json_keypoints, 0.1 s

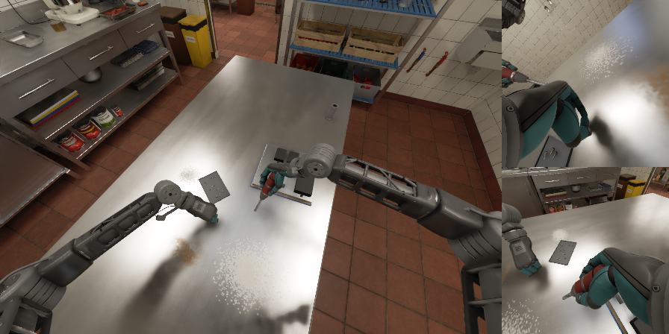R 478 -57 922, -43 32 -84, 85 46 -26, 27, tips 16 26 124, 25 67 125, 7 68 126, -11 43 56. L 409 171 776, 7 -6 -100, 32 95 -4, 0, tips 17 -39 106, 19 -52 108, 7 -44 66, -10 -42 58. Base. Head 1 58. Camera 228 1 1478, 52 1 -85, 1 -100 0
{"right": {"points": [530.1, -95.7, 1023.2, 458.4, -67.9, 928.1, 498.2, -46.3, 916.0], "thumb": [15.5, 26.0, 124.3], "index": [24.5, 67.4, 125.3], "middle": [6.8, 68.4, 125.5], "ring": [-10.6, 42.9, 55.8]}, "left": {"points": [400.3, 178.5, 895.0, 412.0, 180.7, 775.2, 405.6, 161.7, 775.9], "thumb": [17.3, -39.1, 106.1], "index": [19.0, -51.7, 108.1], "middle": [6.8, -44.2, 65.7], "ring": [-10.4, -41.7, 58.2]}, "base": [0.0, 0.0, 0.000], "head": [0.012, 1.020]}

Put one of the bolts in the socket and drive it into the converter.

{"right": {"points": [541.6, -84.5, 1000.3, 465.4, -43.7, 915.4, 491.6, -27.7, 905.8], "thumb": [18.8, 56.0, 113.3], "index": [21.5, 51.2, 120.1], "middle": [5.8, 53.4, 120.3], "ring": [-10.5, 42.9, 55.7]}, "left": {"points": [367.8, 177.4, 894.7, 382.8, 176.3, 775.3, 373.3, 158.7, 775.9], "thumb": [17.4, -42.1, 104.2], "index": [19.2, -48.5, 106.0], "middle": [6.8, -44.2, 65.9], "ring": [-10.4, -42.2, 58.0]}, "base": [0.1, 0.0, 0.000], "head": [0.013, 1.020]}
